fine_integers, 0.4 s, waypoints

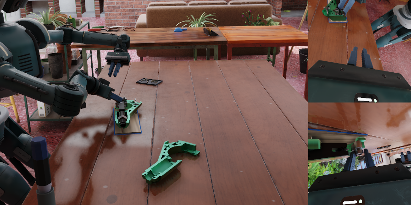R 423 115 55, 57 59 -57, -72 69 0, 27. L 372 375 87, -20 -80 -57, -97 24 0, 15. Base. Camera 654 -1425 591, -5 94 -34, 100 4 -2
42300,11550,5496,-8643,20438,4563,2701,37245,37462,8742,14016,-17965,7345,1477,0,0,0

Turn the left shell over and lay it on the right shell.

38235,7006,10542,-8631,20409,4551,2701,37245,37460,8739,14017,-17968,7342,1477,-11,-19,0
